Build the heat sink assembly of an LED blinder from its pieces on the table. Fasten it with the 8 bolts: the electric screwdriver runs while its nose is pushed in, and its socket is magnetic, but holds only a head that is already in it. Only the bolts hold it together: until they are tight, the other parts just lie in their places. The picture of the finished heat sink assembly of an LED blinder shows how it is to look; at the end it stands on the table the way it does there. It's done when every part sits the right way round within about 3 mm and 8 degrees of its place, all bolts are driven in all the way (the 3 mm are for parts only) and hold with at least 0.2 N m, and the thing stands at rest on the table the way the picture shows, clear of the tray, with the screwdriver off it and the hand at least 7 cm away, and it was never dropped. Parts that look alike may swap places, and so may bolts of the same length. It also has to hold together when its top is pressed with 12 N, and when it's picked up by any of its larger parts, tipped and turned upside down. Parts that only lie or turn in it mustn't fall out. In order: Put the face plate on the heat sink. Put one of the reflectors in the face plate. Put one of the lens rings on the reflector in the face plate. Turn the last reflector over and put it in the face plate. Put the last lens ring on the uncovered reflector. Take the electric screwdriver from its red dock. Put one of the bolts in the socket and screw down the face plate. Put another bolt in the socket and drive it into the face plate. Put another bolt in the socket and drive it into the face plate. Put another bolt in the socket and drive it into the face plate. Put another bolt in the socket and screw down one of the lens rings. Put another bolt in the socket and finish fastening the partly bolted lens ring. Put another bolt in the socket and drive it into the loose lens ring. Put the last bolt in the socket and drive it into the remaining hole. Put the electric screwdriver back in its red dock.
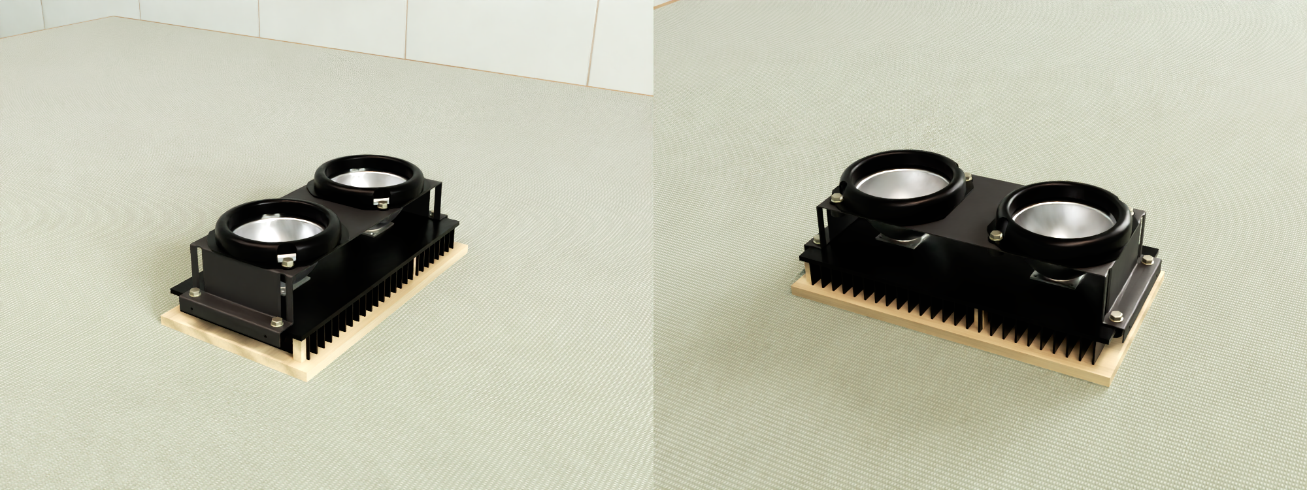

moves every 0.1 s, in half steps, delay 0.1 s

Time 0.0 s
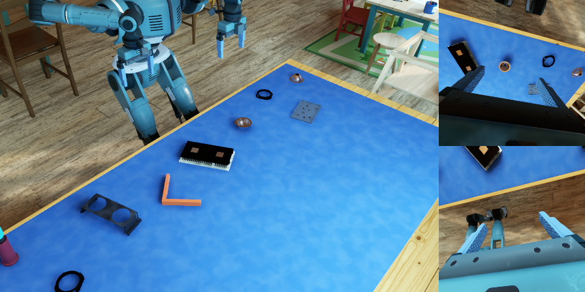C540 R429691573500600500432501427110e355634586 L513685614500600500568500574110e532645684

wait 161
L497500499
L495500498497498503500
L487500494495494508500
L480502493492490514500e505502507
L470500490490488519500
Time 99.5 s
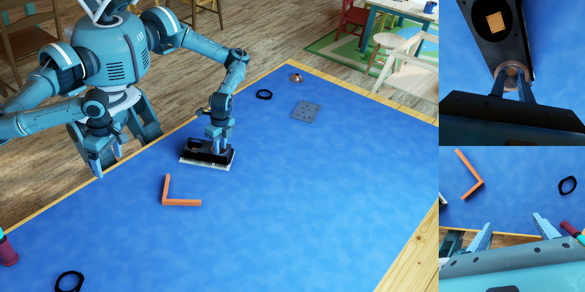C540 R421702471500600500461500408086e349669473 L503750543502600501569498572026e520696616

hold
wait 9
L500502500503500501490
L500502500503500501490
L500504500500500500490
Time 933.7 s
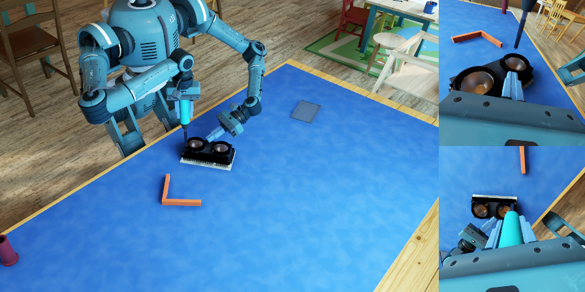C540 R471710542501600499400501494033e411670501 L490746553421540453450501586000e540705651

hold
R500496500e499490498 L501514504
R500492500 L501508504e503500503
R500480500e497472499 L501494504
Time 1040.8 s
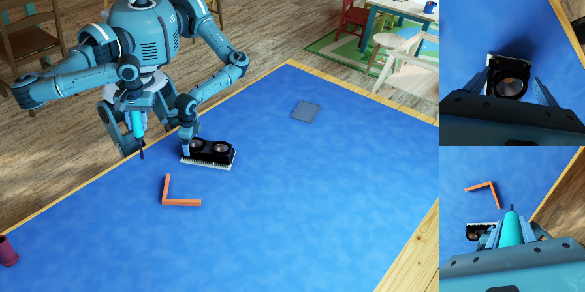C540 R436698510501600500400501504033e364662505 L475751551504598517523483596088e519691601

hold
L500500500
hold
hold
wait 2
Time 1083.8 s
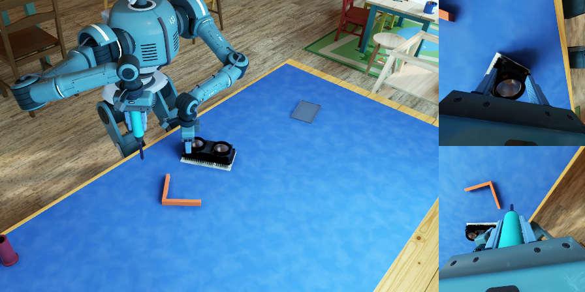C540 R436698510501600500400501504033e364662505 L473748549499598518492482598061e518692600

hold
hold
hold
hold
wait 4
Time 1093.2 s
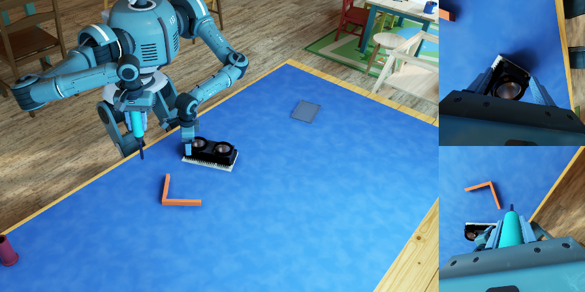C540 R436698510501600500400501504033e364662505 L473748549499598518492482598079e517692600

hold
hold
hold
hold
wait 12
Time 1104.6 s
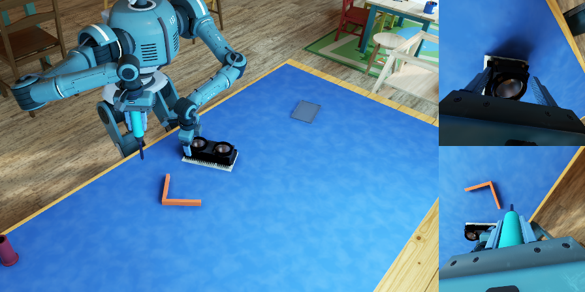C540 R436698510501600500400501504033e364662505 L477751553508596527528472592084e516691598

hold
hold
hold
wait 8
L500500500500500500478
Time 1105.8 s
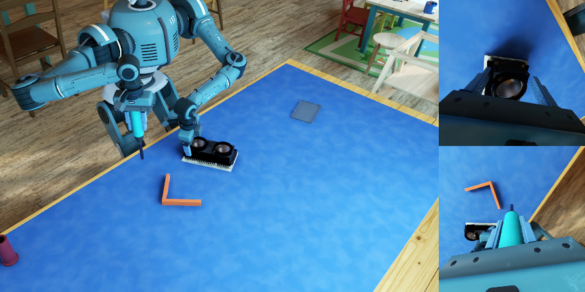C540 R436698510501600500400501504033e364662505 L477751553508596527528472592084e516691598

hold
hold
hold
hold
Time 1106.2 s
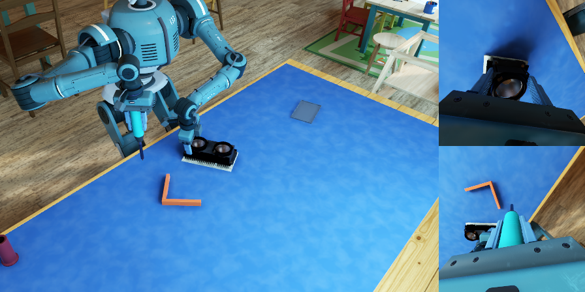C540 R437698510501600500400501504033e364662505 L477751553508596527528472592070e516691598

hold
hold
L500500500500500500490
hold
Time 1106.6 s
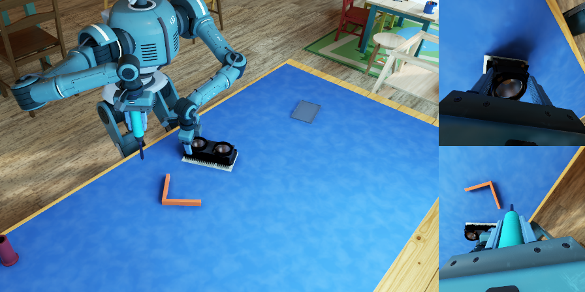C540 R437698510501600500400501504033e364662505 L477751553508596527528472592070e516691598

hold
hold
hold
hold
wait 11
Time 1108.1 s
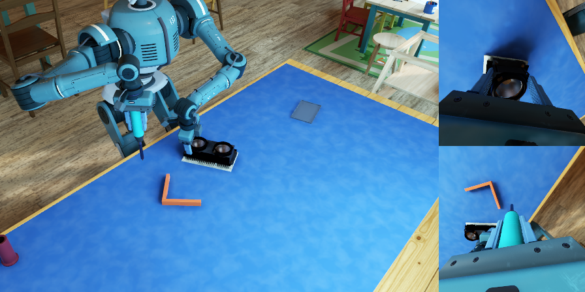C540 R436698510501600500400501504033e364662505 L477751553508596527528472592069e516691598

hold
hold
hold
hold
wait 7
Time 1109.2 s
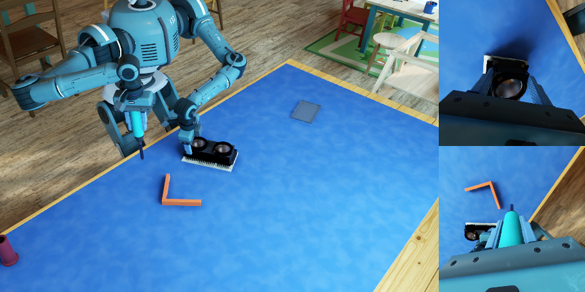C540 R436698510501600500400501504033e364662505 L477751553508596527528472592069e516691598

hold
hold
hold
hold
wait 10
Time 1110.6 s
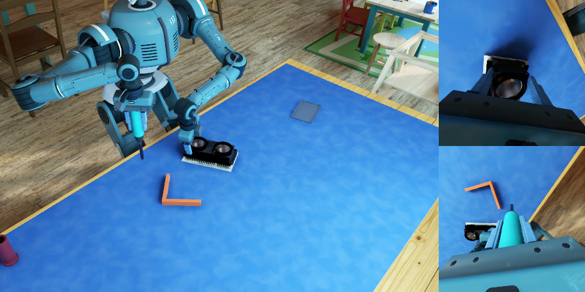C540 R436698510501600500400501504033e364662505 L477751553508596527528472592069e516691598

hold
hold
hold
hold
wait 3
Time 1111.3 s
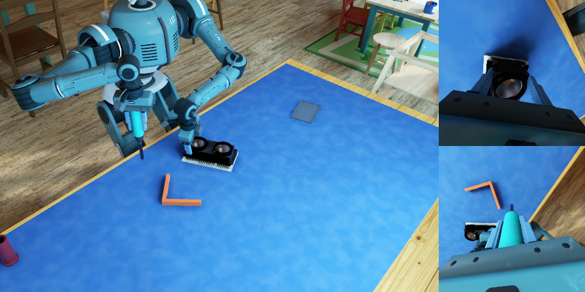C540 R436698510501600500400501504033e364662505 L477751553508596527528472592069e516691598

hold
hold
hold
hold
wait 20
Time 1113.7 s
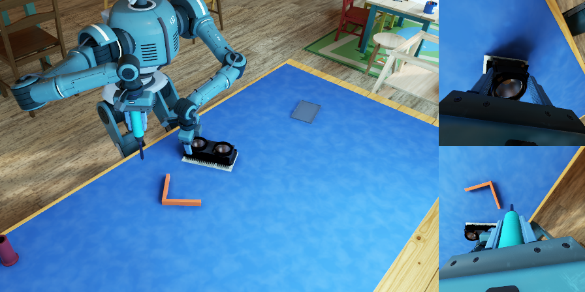C540 R436698510501600500400501504033e364662505 L477751553508596527528471592069e516691598

hold
hold
hold
L500500500498500501515
hold
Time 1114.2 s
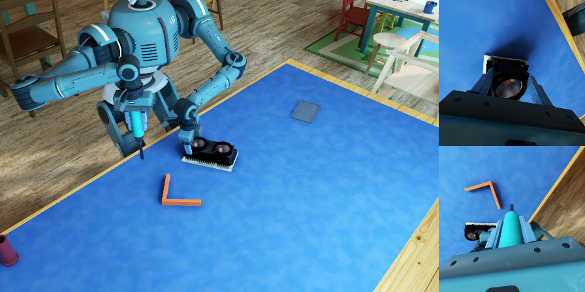C540 R436698510501600500400501504033e364662505 L477751553508596527528471592070e516691598

hold
hold
hold
hold
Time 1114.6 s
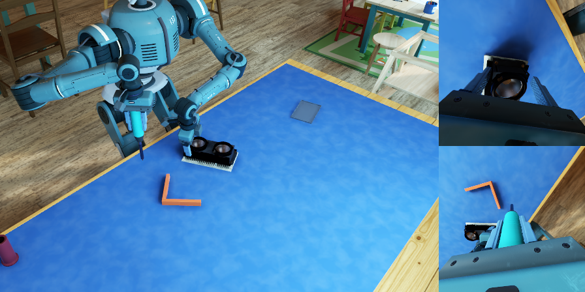C540 R436698510501600500400501504033e364662505 L477751553508596527528472592084e516691599

hold
hold
hold
hold
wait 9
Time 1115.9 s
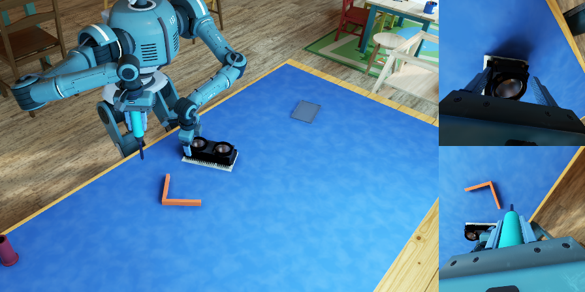C540 R436698510501600500400501504033e364662505 L477751553508596527528472592084e516691599

hold
hold
hold
hold
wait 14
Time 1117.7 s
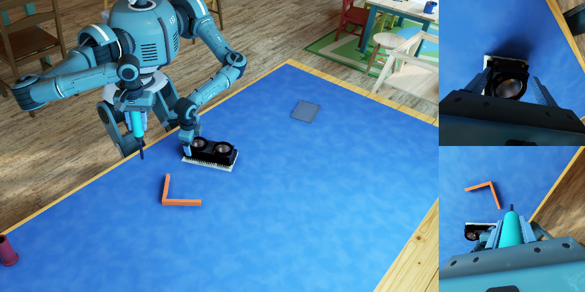C540 R436698510501600500400501504033e364662505 L477751553508596527528472592084e516691599

hold
hold
hold
hold
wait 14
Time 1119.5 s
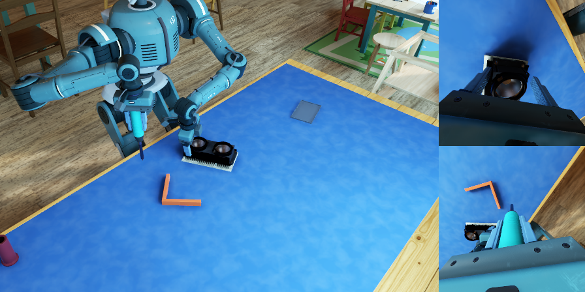C540 R436698510501600500400501504033e364662505 L477751553508596527528472592084e516691599

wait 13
L499498498
L501492497
L500482496
L498470494
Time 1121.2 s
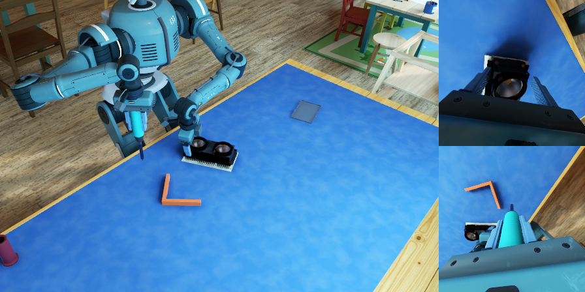C540 R436698510501600500400501504033e364662505 L477750552508596527528472592084e516691598

L495462491e498470488
L495458487e499456485
L497456486
L496460489e496462489
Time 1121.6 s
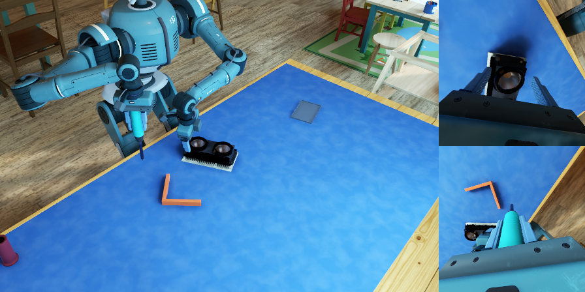C540 R437698510501600500400501504033e364662505 L477743550508596527528472592084e516685596

L496466491500500500460
L500476494500500500460
L501486497500500500460
L501494497500500500460
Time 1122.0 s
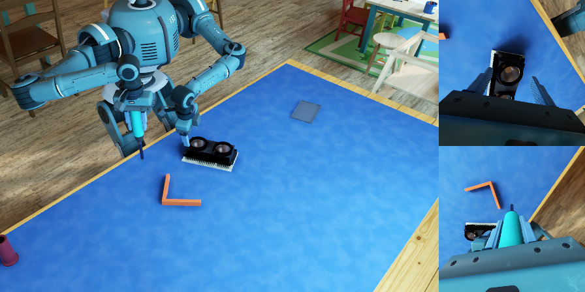C540 R436698510501600500400501504033e364662505 L476736548508596527528472592078e515679594

L500498500500500500460
L498500501500500500460
L500500500500500500460
L500500500500500500462
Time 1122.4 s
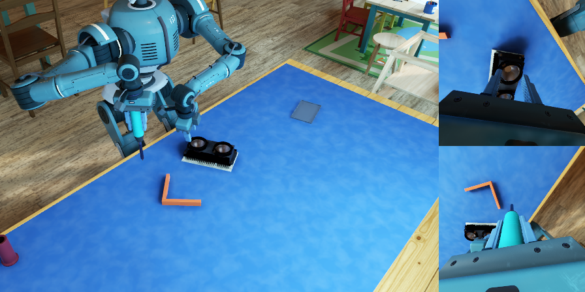C540 R436698510501600500400501504033e364662505 L476735548508596527528472592042e515678594

hold
hold
hold
hold
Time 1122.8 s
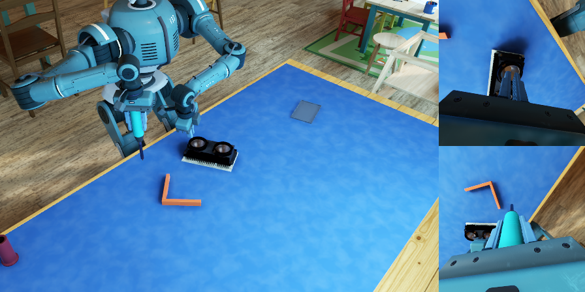C540 R436698510501600500400501504033e364662505 L476735548508596527528472592002e515678594

hold
hold
hold
hold
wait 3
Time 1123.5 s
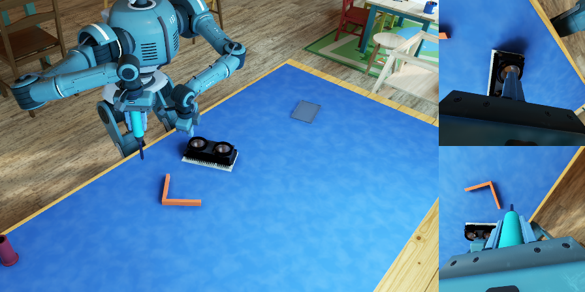C540 R436698510501600500400501504033e364662505 L476735548508596527528472592000e515679594

hold
hold
hold
hold
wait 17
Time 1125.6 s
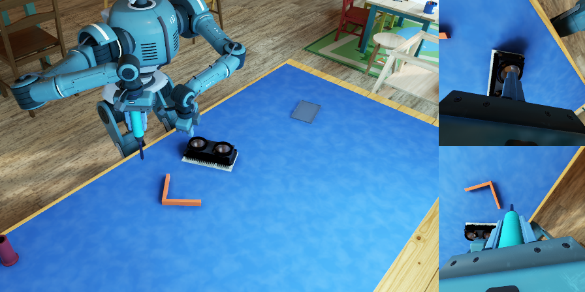C540 R436698510501600500400501504033e364662505 L476735548508596527528472592000e515678594

hold
hold
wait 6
R500496500 L500498500
R501490502 L499492498
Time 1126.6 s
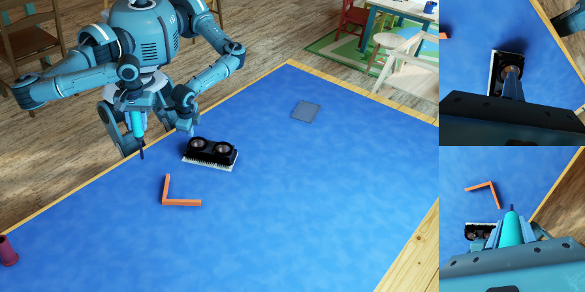C540 R436698510501600500400501504033e364662505 L476735548508596527528472592000e515678594

R501478502 L498482494497500503500
R501460502 L497470493494498511500e516484507
R510448509500494500500 L496464491488496524500
R530446527500482500500 L496460491480492538500
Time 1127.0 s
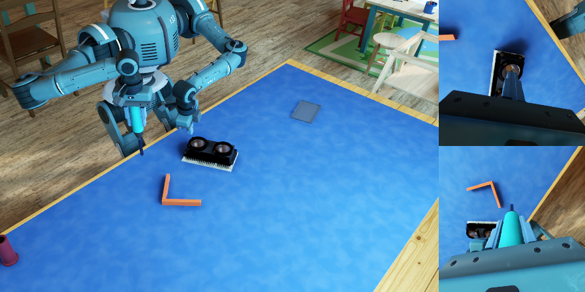C540 R437693510501600500400501504033e365661505 L475731547503597524528477593000e516677595

R548458546500472500500 L500460494475488546500
R558478557500468500500 L507462497474482551500
R562498562500466500500 L516472502477476552500
R563512564500464500500 L529488508484470547500
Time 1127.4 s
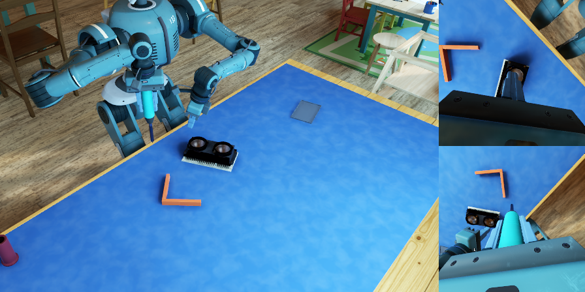C540 R447686520501600500401501484033e377657501 L476722546469595505522502598000e528680605

R563520564499464498500e581492492 L540506515492466542500
R562526562499466498500 L548524518499466537500
R562532560500466500500 L551542521505468530500
R561540558500468500500 L552560523510470522500
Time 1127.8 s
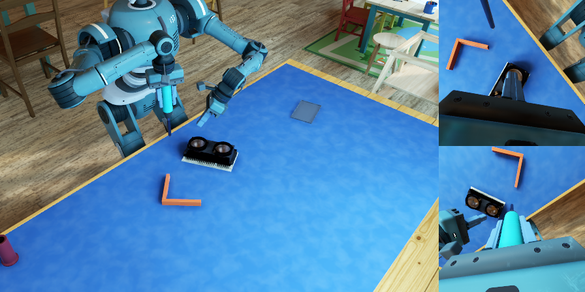C540 R460691533501600500409501459033e394656499 L484725549443582490496510599000e537691622

R555548554500470500500 L547570521514476514500
R544562547499474498500e559522507 L534574517512482508500
R532566533499480498500 L523566510508488503500
R515560516 L513548506504494500500
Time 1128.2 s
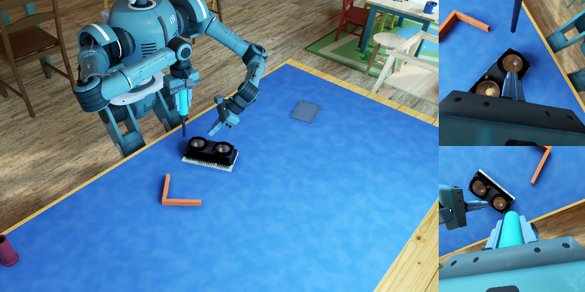C540 R471702544501600499419501441033e410660500 L493739552438577487479500598000e539700633

R504544505500496500500 L505528502
R500526500
R500510500 L498502501500500500500
R500502500
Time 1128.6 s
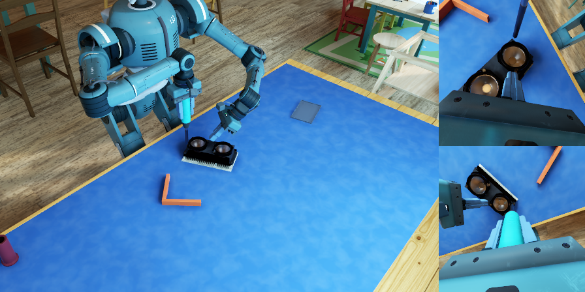C540 R472711545501600499421501439033e412665501 L494744553438577487478499597000e538703635

L500500500
hold
hold
hold
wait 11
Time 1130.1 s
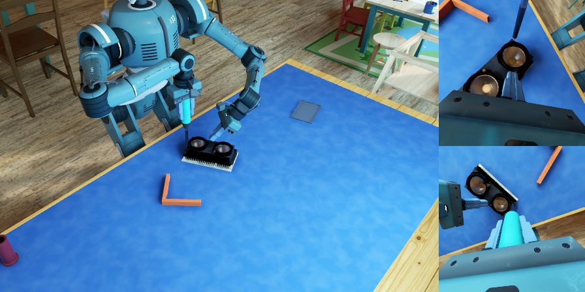C540 R472711545501600499421501439033e412665501 L494744553438577487478499597000e538703635

hold
hold
hold
hold
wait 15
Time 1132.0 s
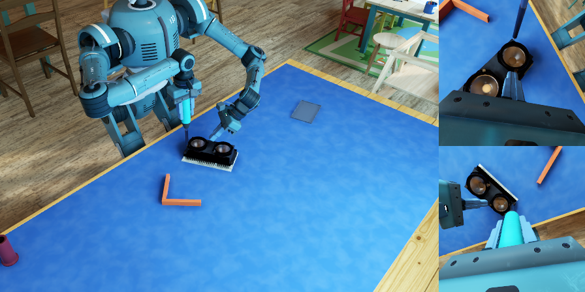C540 R472711545501600499421501439033e412665501 L494744553438577487478499597000e538703635

hold
hold
hold
hold
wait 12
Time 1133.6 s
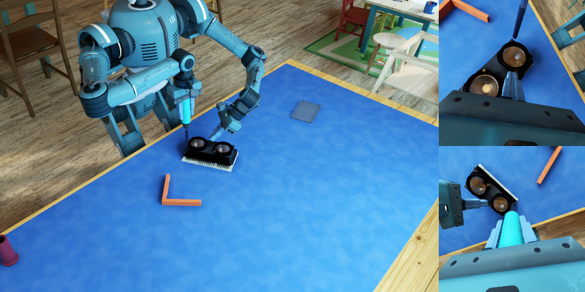C540 R472711545501600499421501439033e412665501 L494744553438577487478499597000e538703635

hold
hold
hold
hold
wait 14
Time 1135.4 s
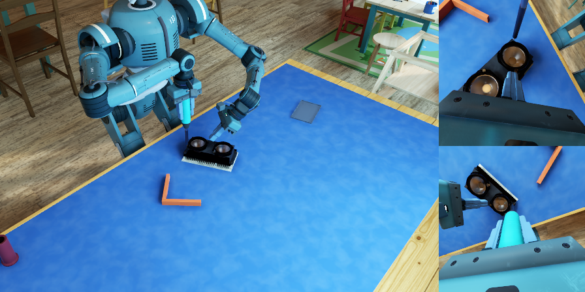C540 R472711545501600499421501439033e412665501 L494744553438577487478499597000e538703635

R502498499
R506500500 L499502503e505496502
R507502502 L499504503
R504502500 L501504502
R502502499 L500504500
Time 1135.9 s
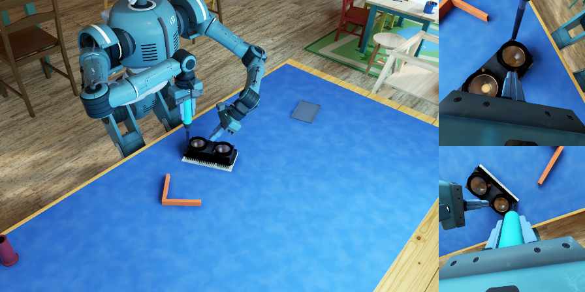C540 R473712545501600499421501439033e413665501 L494745553438577487478499597000e539702635

R500504500 L498506501
R500504500 L498506501
R500502500 L500506500
R500502500 L500506500
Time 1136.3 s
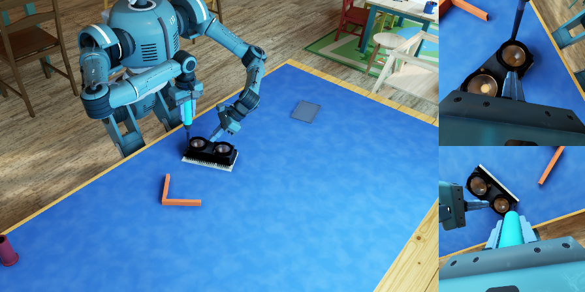C540 R473713545501600500421501439033e413666501 L494746553438577487478499597000e538703635

L500506500
L498508501
R502500499 L498510501
hold
